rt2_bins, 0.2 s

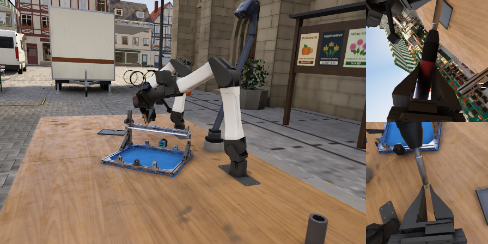R 266 -272 93, 20 66 -73, 91 -40 -12, 13. L 322 -181 207, 55 -81 -23, 55 55 -63, 31. Camera 655 1112 408, -39 -90 -21, -92 39 5

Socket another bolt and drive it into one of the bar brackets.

0 128 128 128 128 128 128 209 127 128 128 128 128 127 184
